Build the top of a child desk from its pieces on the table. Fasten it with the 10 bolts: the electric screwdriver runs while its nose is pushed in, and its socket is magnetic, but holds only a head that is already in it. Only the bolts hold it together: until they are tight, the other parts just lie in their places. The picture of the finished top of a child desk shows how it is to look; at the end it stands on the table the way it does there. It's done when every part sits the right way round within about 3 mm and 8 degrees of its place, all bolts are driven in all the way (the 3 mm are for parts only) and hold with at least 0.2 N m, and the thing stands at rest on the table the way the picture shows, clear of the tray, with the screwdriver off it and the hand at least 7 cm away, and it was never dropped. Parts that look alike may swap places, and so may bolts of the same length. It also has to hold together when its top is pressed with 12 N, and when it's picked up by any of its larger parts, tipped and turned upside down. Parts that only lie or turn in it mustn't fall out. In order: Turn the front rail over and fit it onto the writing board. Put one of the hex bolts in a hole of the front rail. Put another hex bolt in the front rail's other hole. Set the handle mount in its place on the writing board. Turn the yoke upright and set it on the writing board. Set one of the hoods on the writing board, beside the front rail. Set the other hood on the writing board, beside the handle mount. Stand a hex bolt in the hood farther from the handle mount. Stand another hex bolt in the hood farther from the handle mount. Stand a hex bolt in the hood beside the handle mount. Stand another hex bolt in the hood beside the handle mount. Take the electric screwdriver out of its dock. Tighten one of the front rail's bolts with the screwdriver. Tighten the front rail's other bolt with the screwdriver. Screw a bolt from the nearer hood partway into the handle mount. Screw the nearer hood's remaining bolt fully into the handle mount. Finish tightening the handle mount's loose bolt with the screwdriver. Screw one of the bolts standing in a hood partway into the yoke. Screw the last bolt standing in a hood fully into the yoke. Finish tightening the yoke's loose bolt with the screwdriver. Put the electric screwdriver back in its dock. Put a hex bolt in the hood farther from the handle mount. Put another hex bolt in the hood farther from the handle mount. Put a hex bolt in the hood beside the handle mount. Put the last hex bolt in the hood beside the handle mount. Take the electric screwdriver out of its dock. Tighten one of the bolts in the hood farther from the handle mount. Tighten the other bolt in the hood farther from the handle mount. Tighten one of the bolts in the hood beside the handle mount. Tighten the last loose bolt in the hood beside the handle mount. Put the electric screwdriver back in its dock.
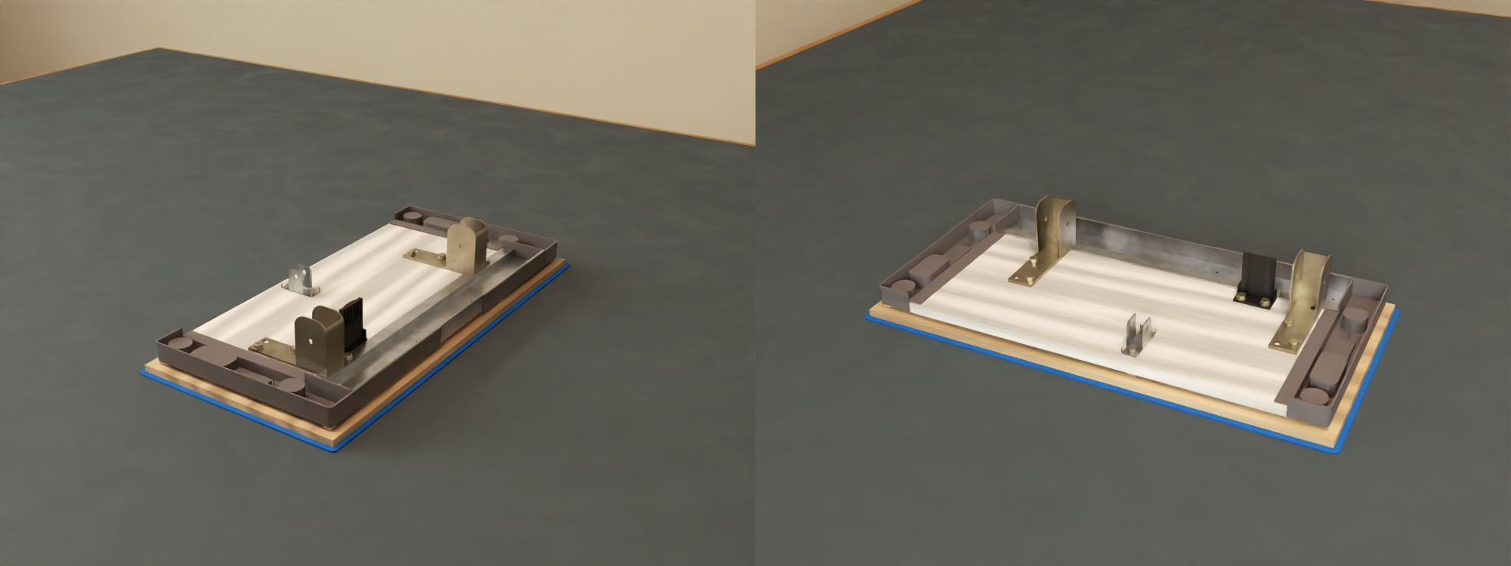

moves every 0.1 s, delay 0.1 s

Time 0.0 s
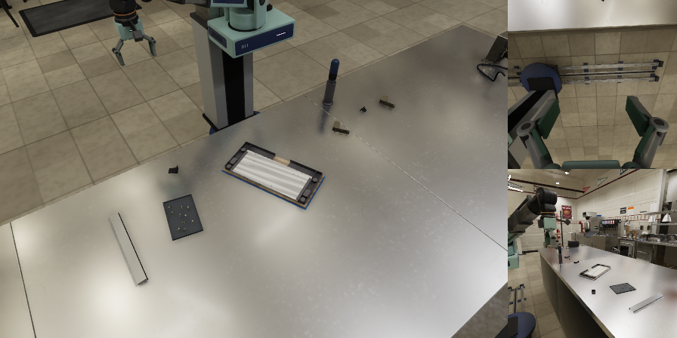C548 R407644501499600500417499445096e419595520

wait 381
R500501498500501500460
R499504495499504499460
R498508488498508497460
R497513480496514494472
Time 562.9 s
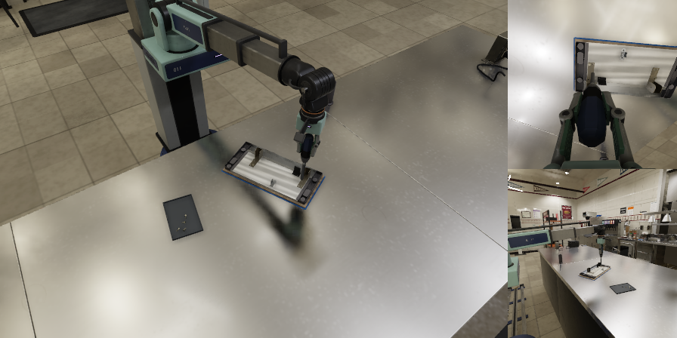C548 R541680432500600499409500541030e525626452

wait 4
R500501500
R500502501
R500503501
R500502501500499500500
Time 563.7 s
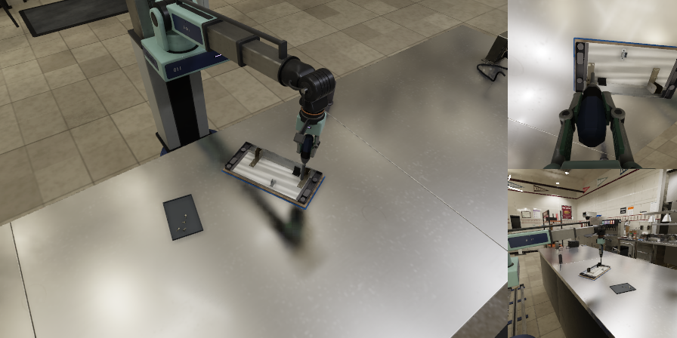C548 R541681432500600499409500541030e525626452

R500501500500493500500
R500501500500485500500
R500501500500478500500
R500501500500475500500
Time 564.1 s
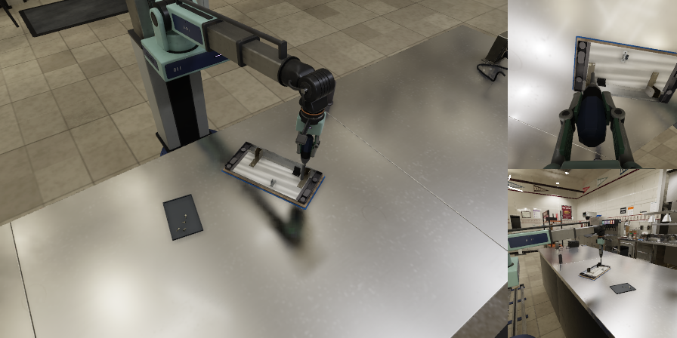C548 R541681432500600499404501528030e525626452

R500501500500475500500
R500501500501475500500
R500501500501475500500
R500501500501475500500
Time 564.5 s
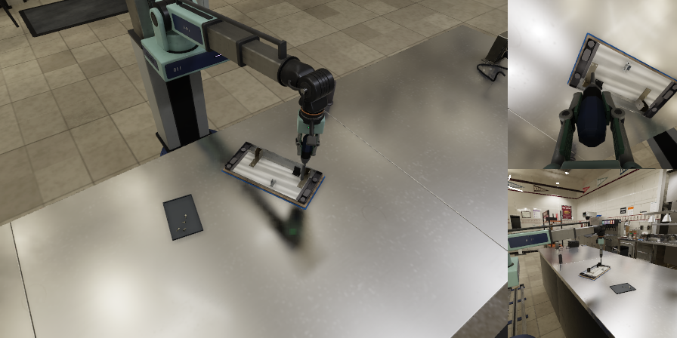C548 R541681432500600499400500499030e525626452

R500501500500475500500
R500501500500475500500
R500501500500475500500
R500501500500475500500
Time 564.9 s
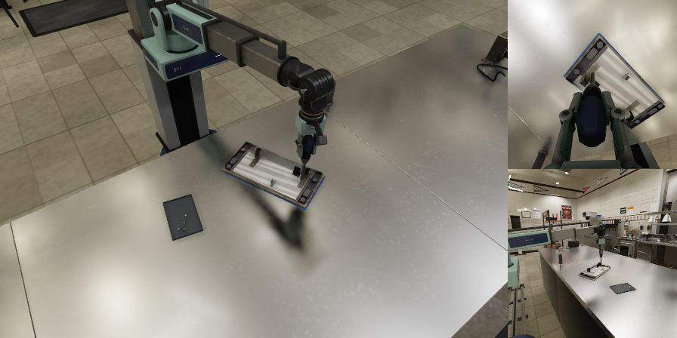C548 R541681432500600499405500470030e525626452

R501501500500475500500
R501501501500475500500
R501501501501475500500
R500501501501476500500
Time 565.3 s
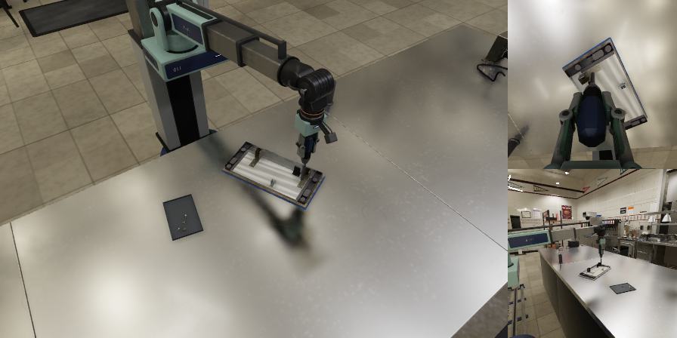C548 R541681432501600499420500440030e525627452

R500501500501482500500
hold
hold
hold
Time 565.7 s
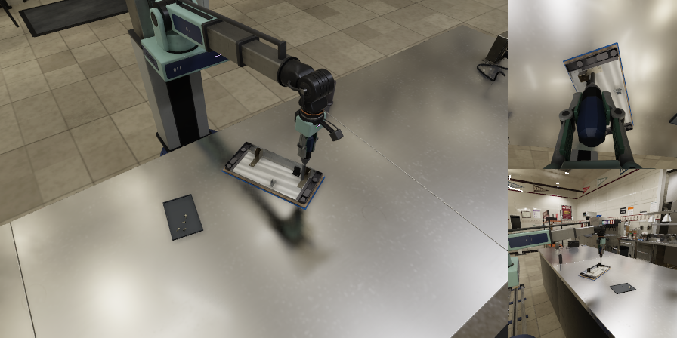C548 R541681432501600499428500431030e525627452

hold
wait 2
R500501500500496500500
R500501500500485500500
R500501500500475500500
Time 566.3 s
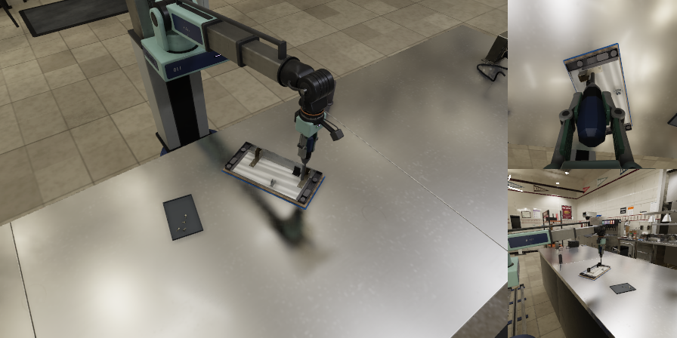C548 R541681432501600499432500427030e525627452

R500501500501468500500
R500501500501465500500
R500501500500464500500
R500501501500464500500
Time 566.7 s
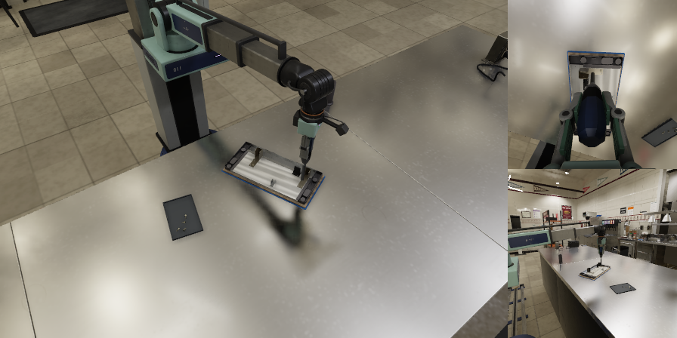C548 R541681432501600500465500406030e525627452

R500501501500465501500
R500501501500465501500
R500501500501465501500
R500501500501464500500
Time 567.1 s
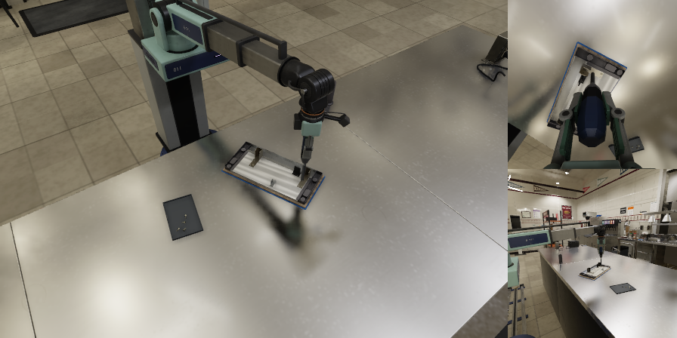C548 R541681433500600499505499400030e525627452

R500501500501464500500
R500501500500469500500
R500501500500479500500
hold
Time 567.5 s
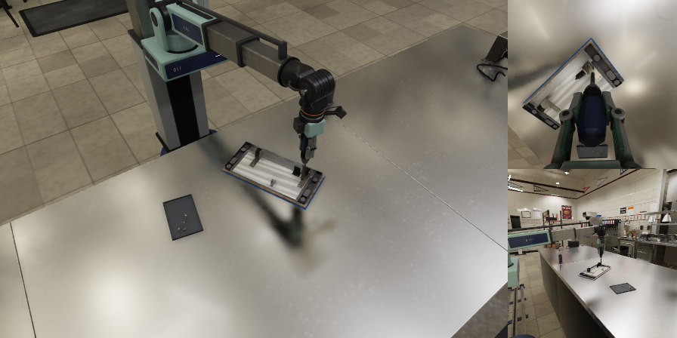C548 R540681432500600500541500409030e525627452

hold
hold
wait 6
R500499500
R500497500500502500500
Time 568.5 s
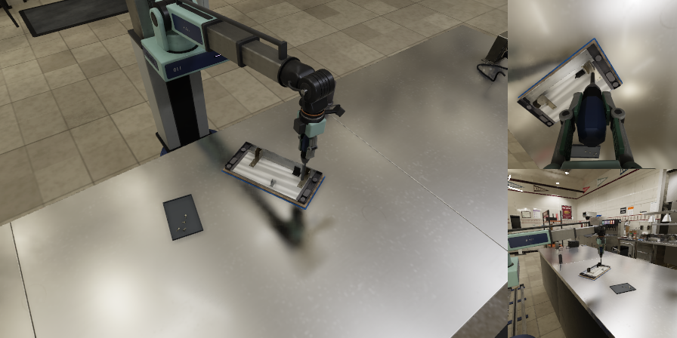C548 R540681432500600500544500410030e525627452

R500492500500503500500
R500487500500506500500
R500482500499512500500
R500479500499520499500
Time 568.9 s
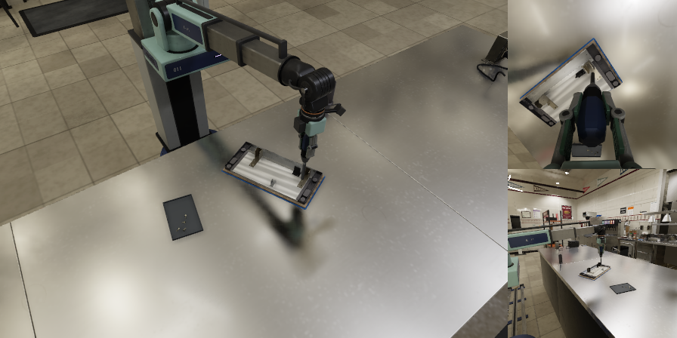C548 R540678432500600500538500407030e525624452

R500478501499528499500
R500479501499535499500
R500482500499541499500
R500486500499544498500
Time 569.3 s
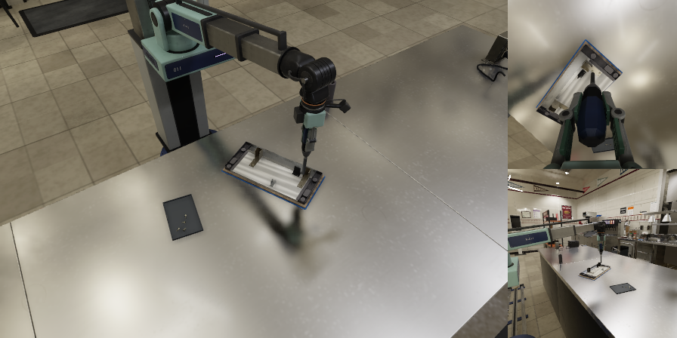C548 R541671433501600498508498400030e525618453

R500491500500546498500
R500494500500547498500
R500497500501547499500
R500498500501547499500
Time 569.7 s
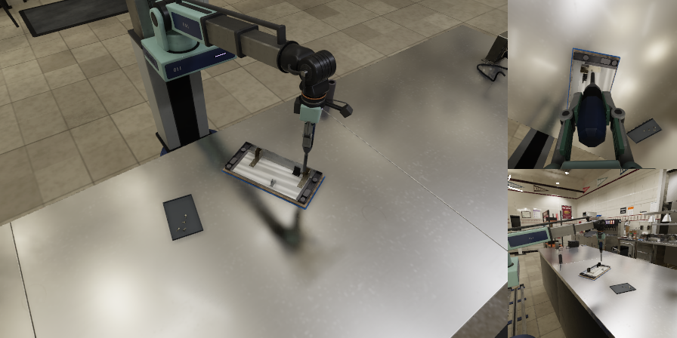C548 R541668433502600497449498414030e524616454

R500499500501547499500
R500500500501548499500
R500500500501548499500
R500502500501548499500
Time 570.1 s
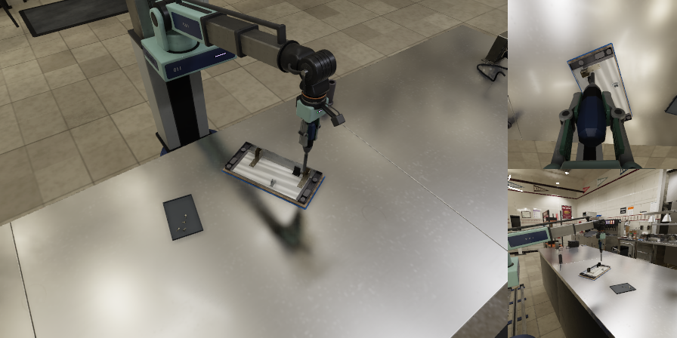C548 R541669432502600497411500454030e525616453

R500503500501547500500
R500505500502546500500
R500506500502544500500
R500508500501539500500
